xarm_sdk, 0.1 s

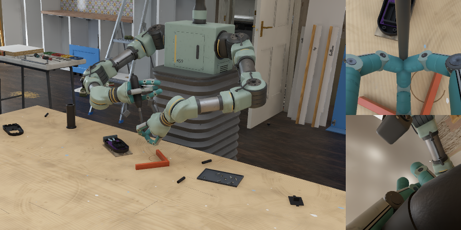R 460 92 287, -32 91 26, -94 -29 -15, 26, tips 0 27 134, 13 12 155, -16 9 156. L 497 76 100, -13 -76 -63, -91 -16 39, 0, tips 0 8 132, 6 -4 132, -6 -3 131. Base. Camera 1780 1125 689, -78 -56 -29, -59 81 3
right.set_servo_cartesian([459.7, 92.0, 286.7, -30.1, 72.5, 78.2])
right.set_gripper_position(158)
right.move_thumb(0.0, 27.2, 134.5)
right.move_index(13.0, 12.3, 155.3)
right.move_middle(-16.3, 8.5, 155.9)
left.set_servo_cartesian([496.9, 76.0, 100.2, 148.7, -42.1, -57.9])
left.set_gripper_position(0)
left.move_thumb(0.0, 8.2, 131.8)
left.move_index(6.3, -4.0, 131.9)
left.move_middle(-6.1, -3.0, 131.4)
base.move(0.0, 0.0, 0.0)

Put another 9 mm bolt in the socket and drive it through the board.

right.set_servo_cartesian([460.3, 94.1, 285.5, -30.6, 73.1, 77.4])
right.set_gripper_position(173)
right.move_thumb(3.0, 35.6, 127.1)
right.move_index(12.7, 8.8, 154.9)
right.move_middle(-16.4, 4.3, 155.4)
left.set_servo_cartesian([496.8, 75.9, 100.3, 148.7, -42.2, -57.9])
left.move_thumb(0.0, 5.4, 129.7)
left.move_index(3.0, -1.5, 129.1)
left.move_middle(-3.2, -1.9, 129.2)
base.move(0.0, 0.1, 0.0)
